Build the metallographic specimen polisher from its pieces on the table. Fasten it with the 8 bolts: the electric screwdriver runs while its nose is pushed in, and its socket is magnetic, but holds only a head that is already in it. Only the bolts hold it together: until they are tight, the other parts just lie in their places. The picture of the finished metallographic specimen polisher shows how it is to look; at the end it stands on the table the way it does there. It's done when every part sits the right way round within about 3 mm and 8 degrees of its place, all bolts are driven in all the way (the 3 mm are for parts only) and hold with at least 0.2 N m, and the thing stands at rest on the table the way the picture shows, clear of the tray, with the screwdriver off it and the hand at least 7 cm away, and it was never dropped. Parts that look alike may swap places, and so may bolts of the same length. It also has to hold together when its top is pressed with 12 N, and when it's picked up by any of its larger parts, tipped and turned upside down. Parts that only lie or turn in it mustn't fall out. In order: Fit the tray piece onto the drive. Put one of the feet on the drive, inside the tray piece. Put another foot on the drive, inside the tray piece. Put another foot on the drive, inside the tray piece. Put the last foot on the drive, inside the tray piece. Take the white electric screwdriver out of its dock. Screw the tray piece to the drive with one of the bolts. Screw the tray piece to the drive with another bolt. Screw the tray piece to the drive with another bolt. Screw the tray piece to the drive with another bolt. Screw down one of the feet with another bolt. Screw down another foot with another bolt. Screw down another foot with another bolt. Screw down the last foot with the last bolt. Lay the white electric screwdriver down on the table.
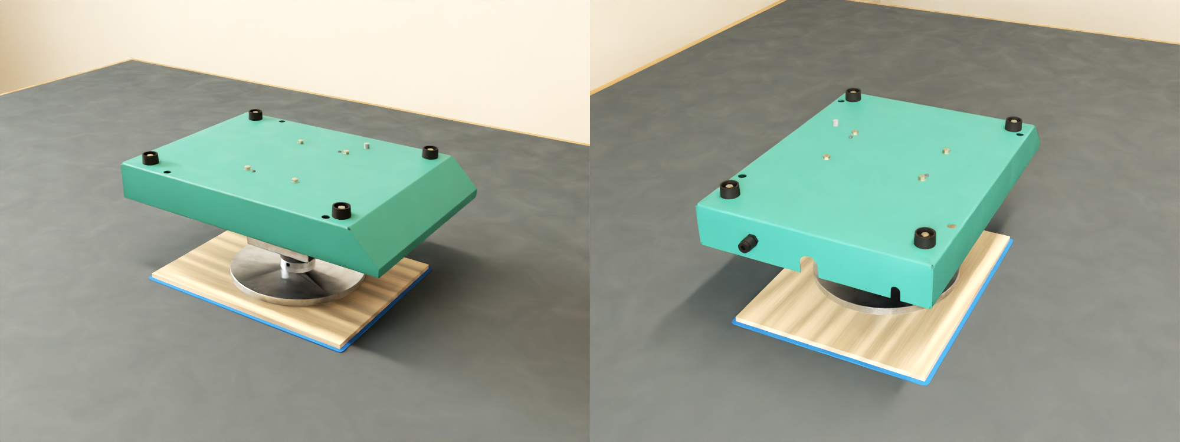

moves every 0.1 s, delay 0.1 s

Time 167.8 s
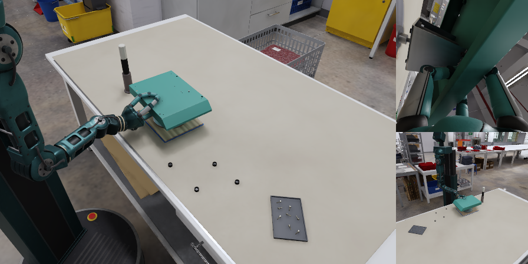C542 R460671488574462556470407477000t500493642i509505650m493504651e386659394

hold
Rt500498503
Rt500497503
Rt500497504m502499499
hold
Rt500496504
Rt500496504
Rt500495505m503499498
hold
Rt500494505i499499499
hold
Rt500494506m503498499
Rt500493506
hold
Rt500492506
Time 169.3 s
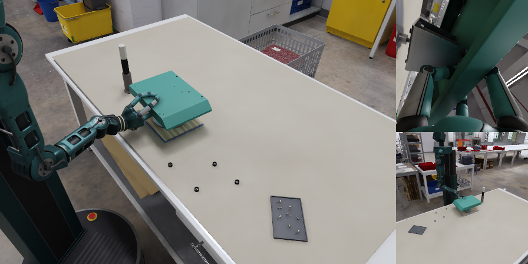C542 R460671488574462556469408477000t500493642i509505650m493504651e386659394

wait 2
Rt500491506m504498498
Rt500491507
hold
Rt500490507
hold
Ri498499499
Rt500489507
Rm504498498
hold
Rt500489507
Rt500488507
Rt500488508
hold
Rt500488508m504498498
Rt500477512i502501502m499500500
Rt500482510i500500502m498501501
Rt500483509i500500502m498501501
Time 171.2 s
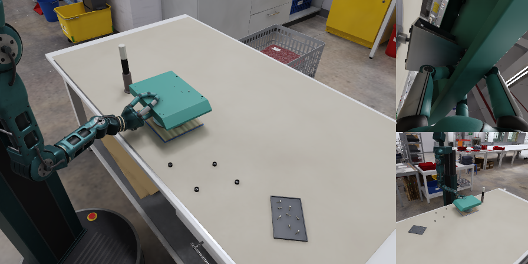C542 R460670488573462556469408477002t500492643i510506651m493504651e386659394

Rt500484509i498499501m498501501
Ri497498501
R505502505500502500500i496498500
R504502505500503500500i495497500
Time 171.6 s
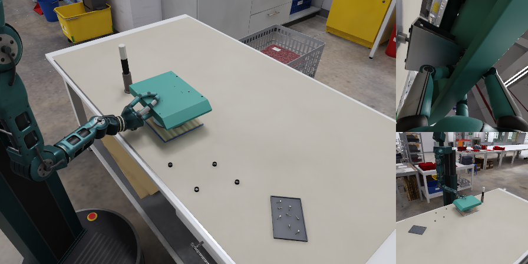C542 R459670488574461556469408477004t500491644i510505653m491505652e386659394

R506502504500500500500t500488508i495497497m503498499
R508502501500497500500t500491507i492495495m507496497
R509502500500496500500t500491506m507496496
R511501500500497500500m505497497
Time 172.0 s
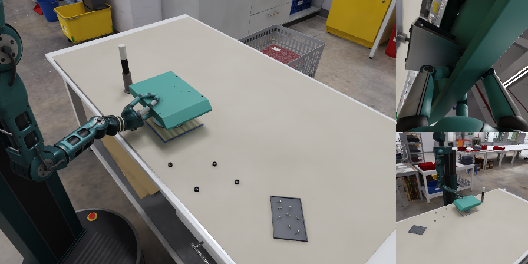C542 R459671488573461556469408477000t500491644i506504652m493504652e386659394

R510501501
R509501503t500490507
R507501506501503500500
R505500507501504500500
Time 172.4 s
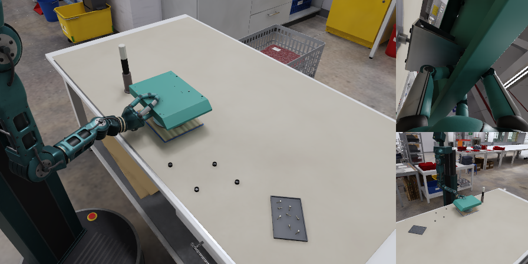C542 R460671488572462558470408476000t500492644i506504652m493504651e385659394

R506500505
R507500504500499499500
R508501503
R502502502500500500500t500493506i495497497m505497498
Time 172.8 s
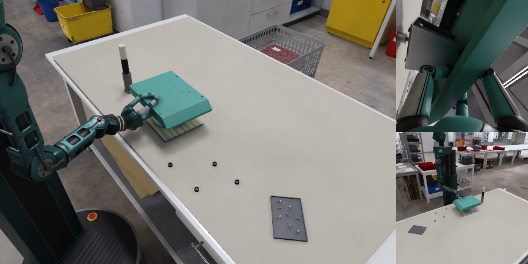C542 R459670488574462555469408477000t500490646i504502651m494503651e386659394

hold
R501503501t500494504
Ri495497498
Rt500496503
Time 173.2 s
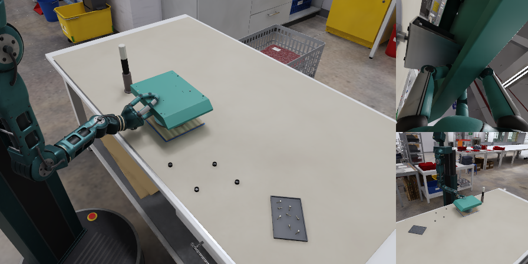C542 R460670488574461555469408477000t500489648i504502651m494503651e386659394

R500503500
Rm505497497
hold
hold
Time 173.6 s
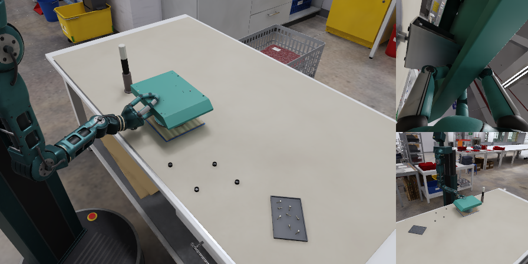C542 R460670488574461555469408477000t500489649i503502651m494503651e386659394

hold
Rt500496502
hold
hold
hold
hold
hold
hold
hold
hold
hold
Rt500497502i494497497m507496497
hold
hold
hold
hold
Rt500498502
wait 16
Ri493496496m507496496
hold
Ri493496497
R501502500
R502502499499499500500
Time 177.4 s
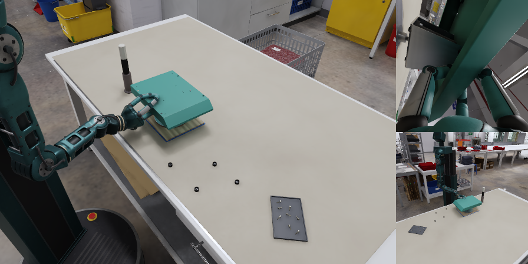C542 R460670488574461555469408477000t500489649i503502652m494503652e386659394

R503502499499498500500t500498501i493496496m508495496
R504503500500498501500
R503502501
R501502502500502500500
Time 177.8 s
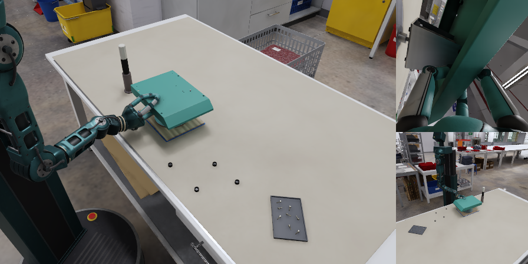C542 R460670488572462557470408476000t500490649i503502652m494503653e385659394

R499502502500504500500
R498502502500505500500
R499503501t500500501
R500502499t500502500i492496495m510494494
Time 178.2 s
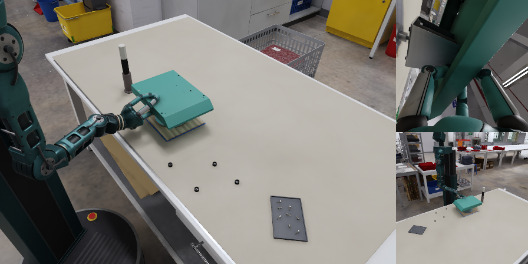C542 R459670489575462553469408478000t500487650i503501652m494503653e386659395

R501501498500499500500t500503499i491495494m511493493
R502501499500498500500t500504498i489494493m513493492
R502501499500498500500
hold
